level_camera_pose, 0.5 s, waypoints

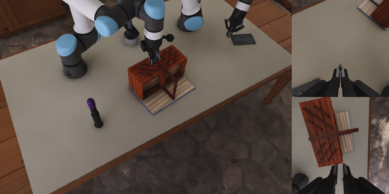R 32 809 744, -1 100 0, 42 0 -91, 13. L 521 999 1136, -27 89 -36, -95 -18 25, 3. Camera 1119, 0 83 55, 100 0 0
R508702436499600500542500409013 L630750534473589464405482525003

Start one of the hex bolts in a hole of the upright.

R532703452500600501488501401013 L610739514446565446419478554003
